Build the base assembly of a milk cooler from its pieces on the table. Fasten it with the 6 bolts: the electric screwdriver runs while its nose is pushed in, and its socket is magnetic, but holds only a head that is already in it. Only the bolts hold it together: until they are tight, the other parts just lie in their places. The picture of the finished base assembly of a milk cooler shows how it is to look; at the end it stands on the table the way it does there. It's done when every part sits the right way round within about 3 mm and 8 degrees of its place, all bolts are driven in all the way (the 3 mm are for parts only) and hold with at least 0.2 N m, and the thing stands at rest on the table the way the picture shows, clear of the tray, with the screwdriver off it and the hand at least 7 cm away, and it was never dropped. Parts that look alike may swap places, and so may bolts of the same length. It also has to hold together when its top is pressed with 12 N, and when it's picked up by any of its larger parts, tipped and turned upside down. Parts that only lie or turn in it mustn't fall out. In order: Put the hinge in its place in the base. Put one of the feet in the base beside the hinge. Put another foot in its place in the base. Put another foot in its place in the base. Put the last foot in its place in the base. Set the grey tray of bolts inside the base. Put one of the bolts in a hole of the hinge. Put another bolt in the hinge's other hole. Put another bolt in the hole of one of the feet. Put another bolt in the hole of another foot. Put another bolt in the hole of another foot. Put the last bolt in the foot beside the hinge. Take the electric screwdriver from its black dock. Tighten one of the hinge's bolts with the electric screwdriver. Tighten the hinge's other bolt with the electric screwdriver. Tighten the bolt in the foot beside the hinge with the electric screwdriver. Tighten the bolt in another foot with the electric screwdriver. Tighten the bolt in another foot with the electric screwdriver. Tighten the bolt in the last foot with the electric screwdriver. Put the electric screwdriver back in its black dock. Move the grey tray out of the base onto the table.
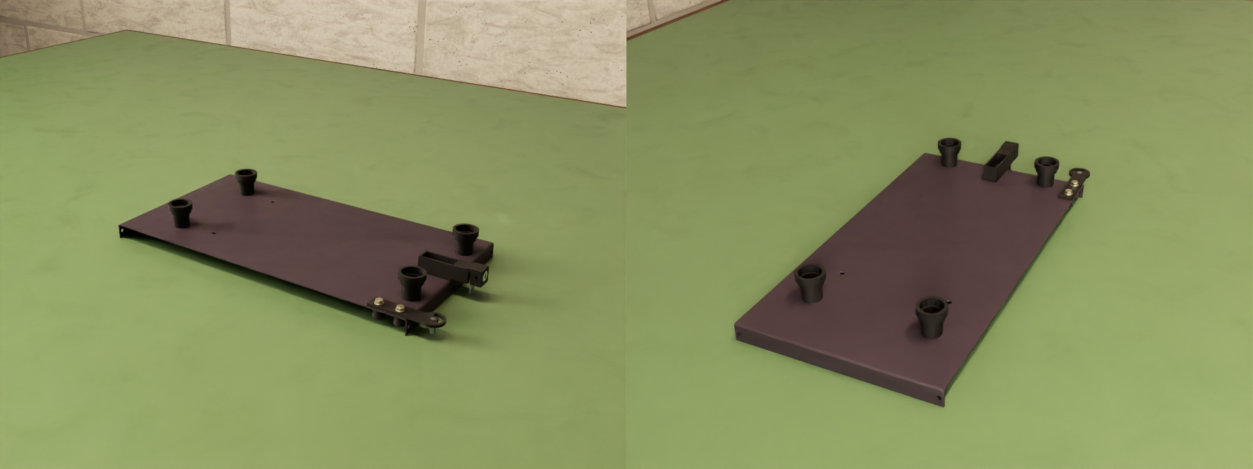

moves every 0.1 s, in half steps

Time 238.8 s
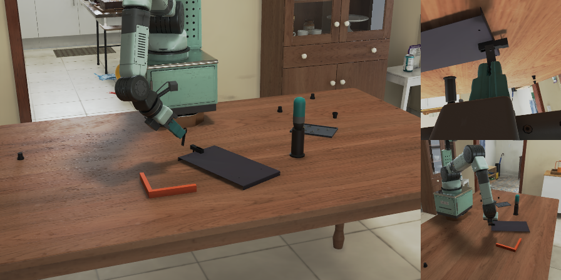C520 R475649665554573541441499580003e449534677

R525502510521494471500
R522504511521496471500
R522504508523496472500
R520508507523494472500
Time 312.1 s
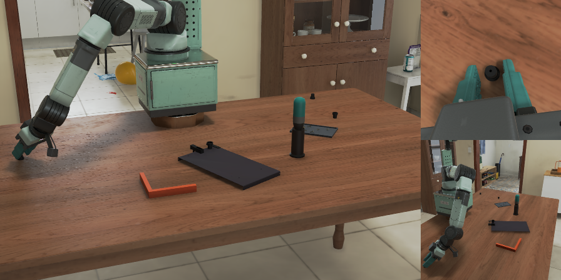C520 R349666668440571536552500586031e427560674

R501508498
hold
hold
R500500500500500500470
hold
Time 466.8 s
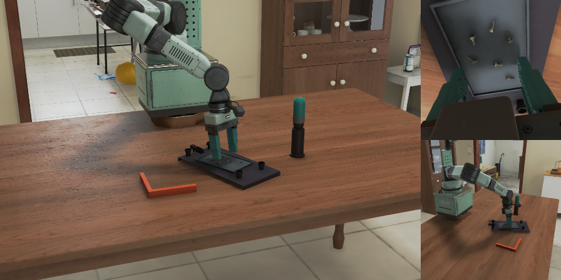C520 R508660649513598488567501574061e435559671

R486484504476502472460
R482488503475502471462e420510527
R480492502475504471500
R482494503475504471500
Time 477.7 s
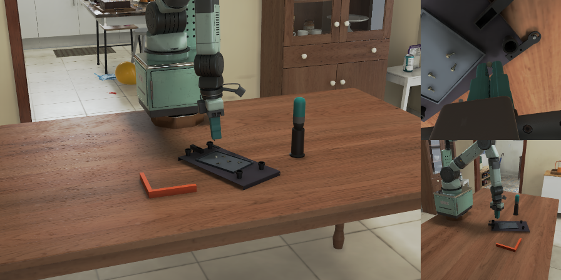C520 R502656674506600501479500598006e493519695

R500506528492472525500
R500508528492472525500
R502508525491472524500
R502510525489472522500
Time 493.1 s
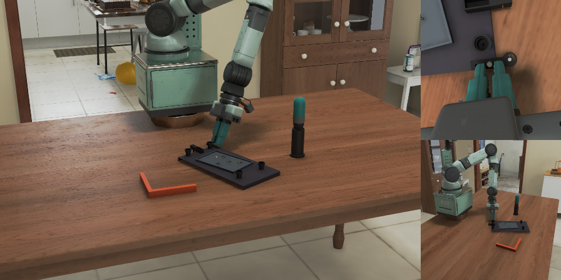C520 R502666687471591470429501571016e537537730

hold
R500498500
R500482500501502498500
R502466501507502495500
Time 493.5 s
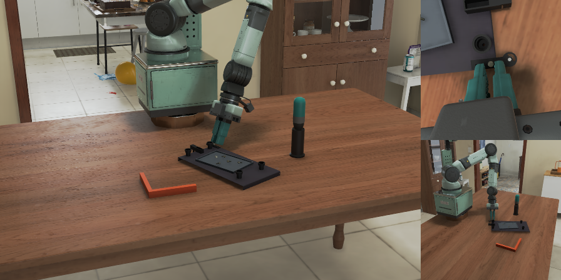C520 R502665687471591470430501571011e537536730

R504464495513504487500
R506472487521508478500
R509478476525510474500
R514478470526510472504
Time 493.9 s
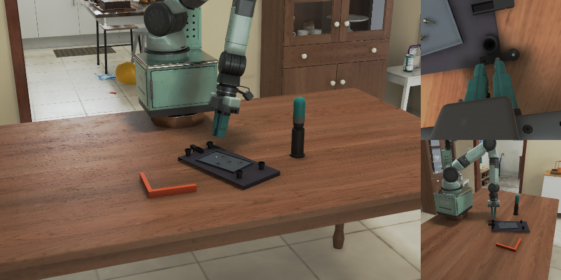C520 R503658684483597484434501575011e521523715

R518482466526510472500
R519486461524510471500
R519490458524510471500
R520492454523510469500
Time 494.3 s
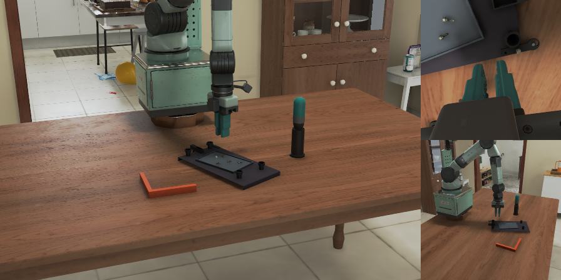C520 R507655676503600502439500580015e498518698

R521496455523510469500
R521498453523510469500
R524498450521510468500
R525498451520510467500
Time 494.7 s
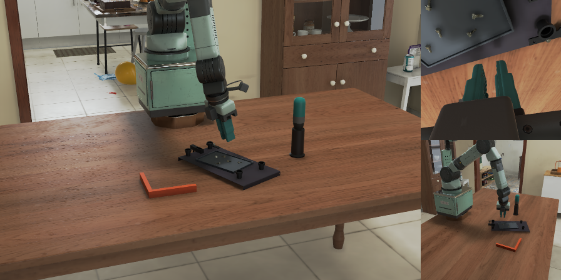C520 R512654666525595517445500584015e481524686

R523500454520510467500
R518504453520512467500
R520506457520512467500
R519508461520510467500
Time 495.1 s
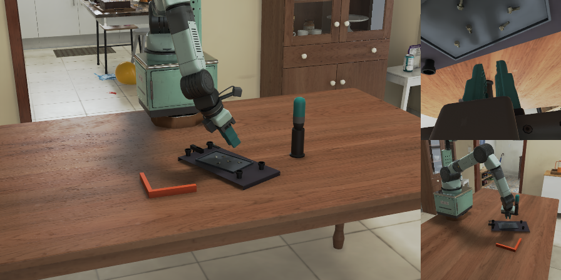C520 R516654656549583527452500588015e467535676

R517510467517510467500
R516514469515510466500
R513518472515510466500
R509520479516510469500
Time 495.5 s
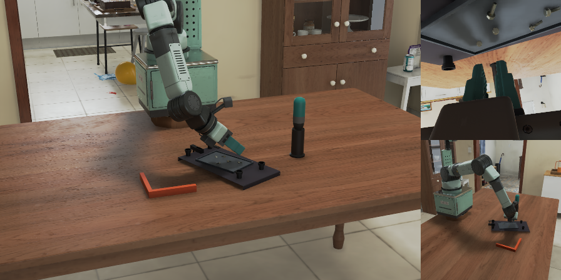C520 R519657649569565532458500591015e456551670

R503522487510508475500
R502520494506504484500
R500514497504502493500
hold
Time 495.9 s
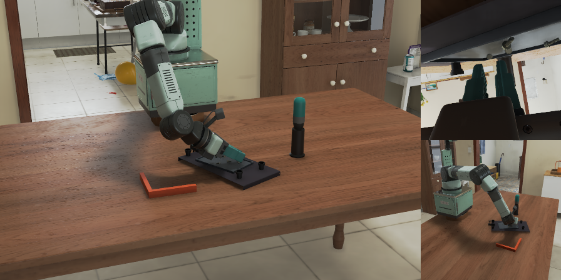C520 R520661647578553533462500592015e451562668

hold
hold
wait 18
R500502500
R500504503
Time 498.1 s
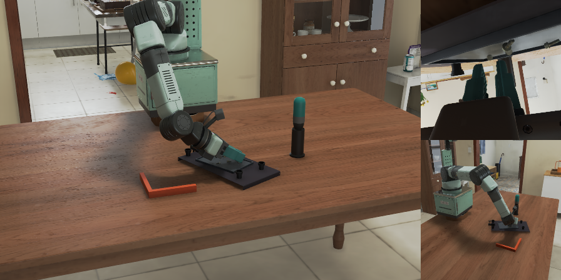C520 R520661647578553533462499592015e451562668

R500506503
R499508502
R500506500
R500504500
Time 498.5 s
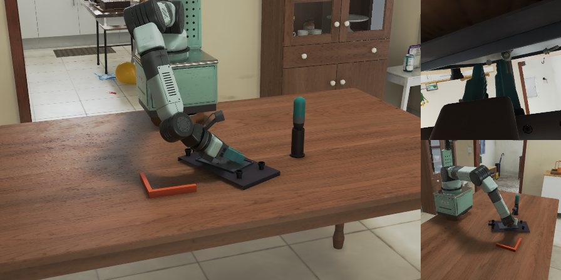C520 R520663648578553533462499592015e451564668

R500504500
hold
hold
R500500500500500500485
hold
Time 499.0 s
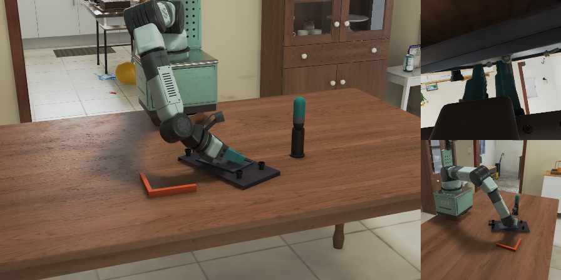C520 R520663648578553533462499592015e451564668

hold
hold
hold
hold
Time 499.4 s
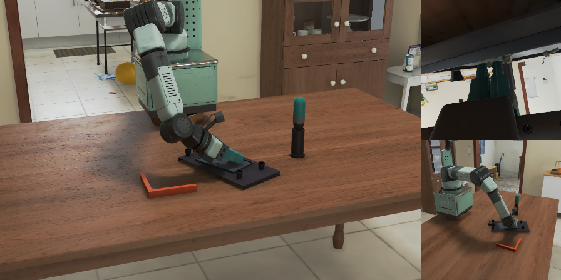C520 R520663648578553533462499592006e451564668

hold
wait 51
R499496502
R500482503498502506500
R501472506494502513500
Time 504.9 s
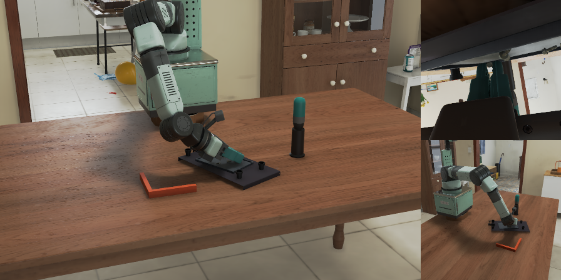C520 R520662648577555532462499593006e451562668

R498472512492502522500
R493476518490504531500
R491480524488504534500
R489482529486504535500
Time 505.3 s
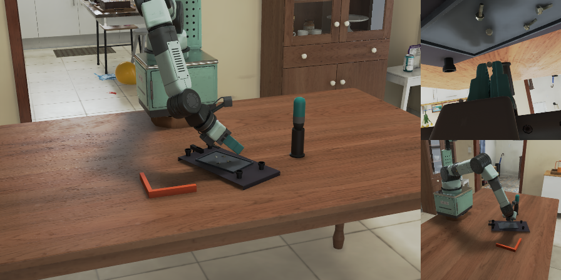C520 R519656652566571525465499594006e457545672

R486488533488504537500
R485492534489504535500
R482496537489504535500
R481498542489504535500
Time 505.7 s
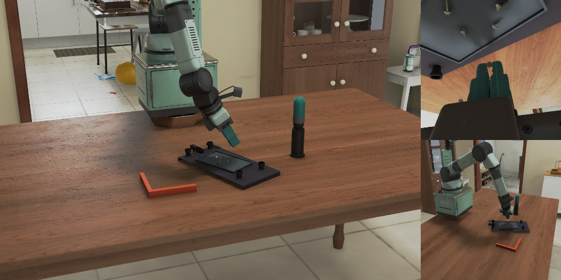C520 R516655659545588516468499595006e469530679

R483500546488504537500
R482502547488504537500
R480504546491504536500
R480506543491504536500
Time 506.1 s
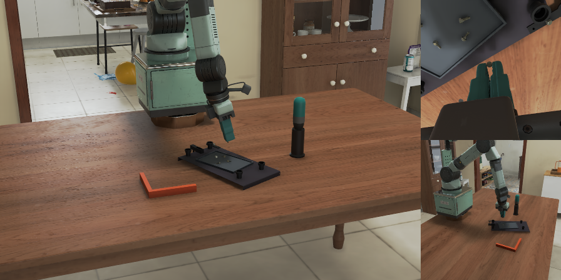C520 R512655669521597508472499596006e486521690

R481508539489504535500
R481510539491506536500
R483514536491506536500
R486518533491504536500
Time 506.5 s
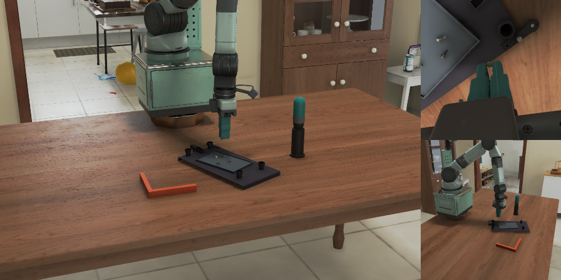C520 R508657677495600500476499597006e510521704

R488522527491504536500
R492524522492504535500
R496522515493504530500
R498522509495502522500
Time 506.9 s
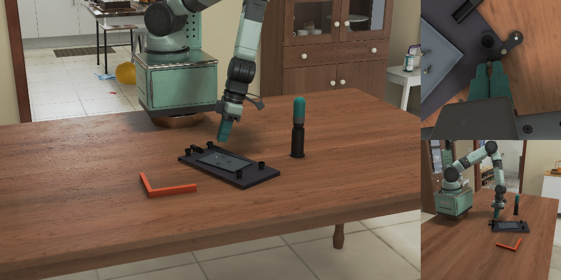C520 R506662682471595495480499598006e533534723

R500520503498500512500
R502514501499500504500
R502506501
hold
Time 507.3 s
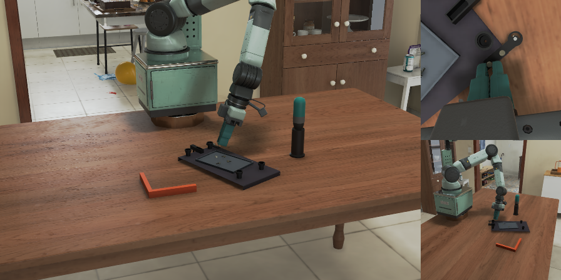C520 R506665682466594494480499598006e537539726

hold
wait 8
R498502499
hold
hold
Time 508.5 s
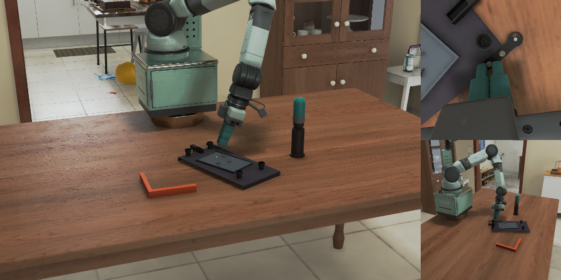C520 R506665682466594494480499598006e537539726

R499502502
hold
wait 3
R501502498
hold
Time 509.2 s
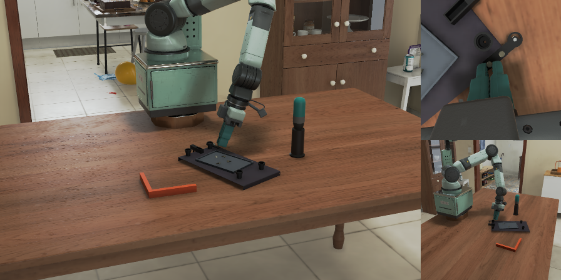C520 R506665682466594494480499598006e537540725

R500502500
R500502500
hold
R500502500
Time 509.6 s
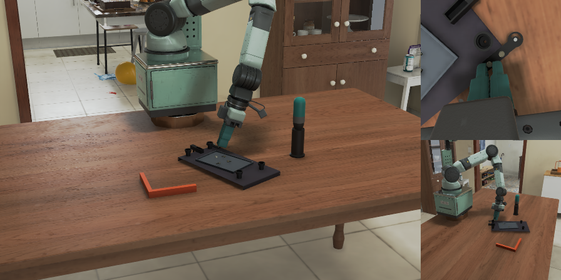C520 R506666682466594494480499598006e537540725

hold
hold
hold
hold
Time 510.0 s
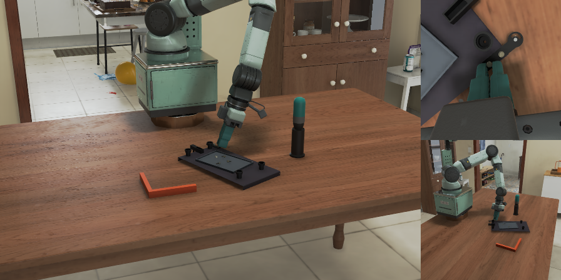C520 R506666682466594494480499598006e537540725

hold
hold
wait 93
R500500500500500500514
R500500500500500500505
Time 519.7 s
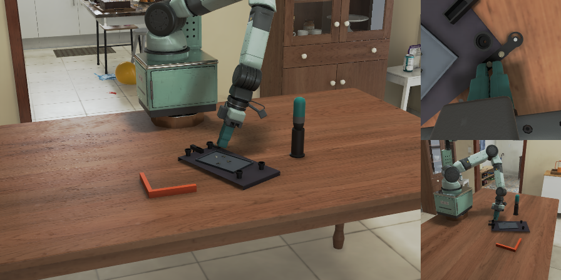C520 R506666682466594494480499598006e537540725

hold
hold
hold
hold
R500496500
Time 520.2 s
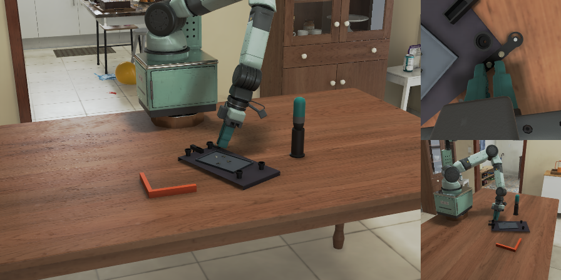C520 R506666682466594494480499598011e537540725

R501480498500500497500
R501466498502498491500
R502466494505498481500
R503474490507496472500
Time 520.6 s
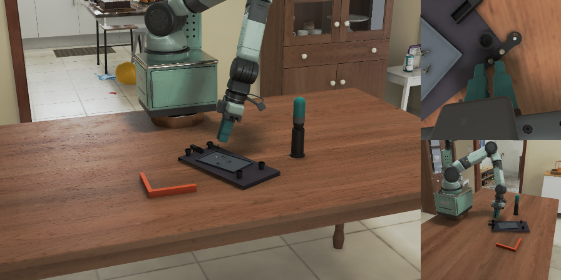C520 R506660682472596495479499598011e531532722

R501478483510494466500
R502482478509494464504
R503486471509496464500
R506490468509496464500
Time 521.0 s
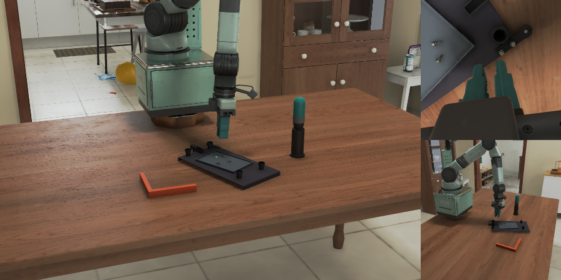C520 R507656677498600501475499597015e506520702

R507492464509494464500
R506492461509494464500
R509494461511494465500
R509496461512496463500
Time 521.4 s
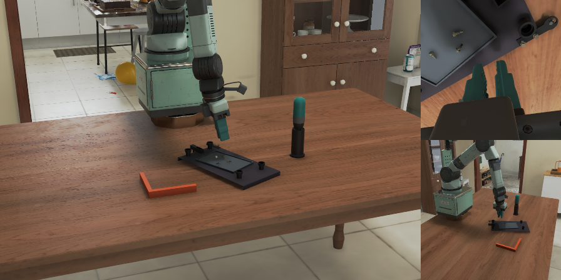C520 R508655669523597508470499595015e480521688

R508498462513496462500
R508498462512494463500
R508500460512494463500
R508502462512496463500
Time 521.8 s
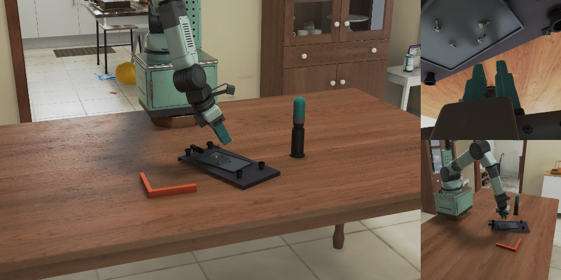C520 R510654661548586518466499594015e461530679

R508504465514496465500
R507506470514494465500
R505510473514494465500
R504514477512496466500
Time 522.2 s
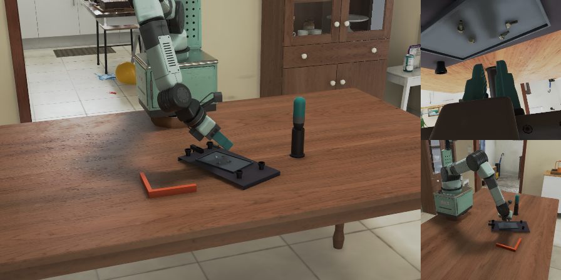C520 R511655654567569528462499593015e450545672

R505516478512496466500
R504518483513496469500
R503522490509496476500
R502522494507498485500
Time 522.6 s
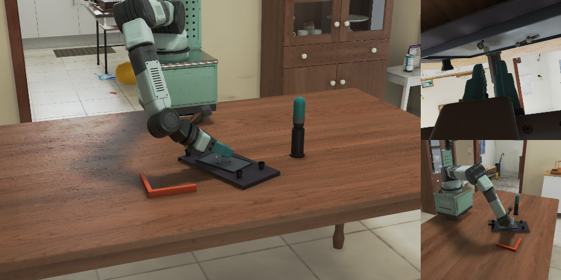C520 R512659650578551535460500591015e444562669

R500514497
hold
hold
hold
hold
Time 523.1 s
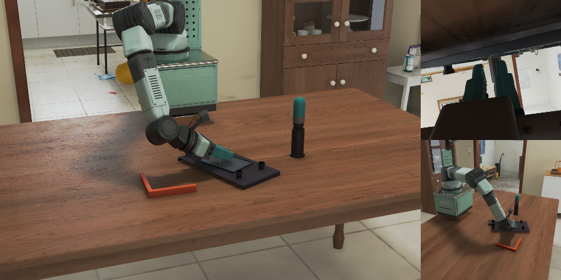C520 R512661650580547536459500591015e443566669

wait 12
R502502501
R502504501
R500506503
R499506502
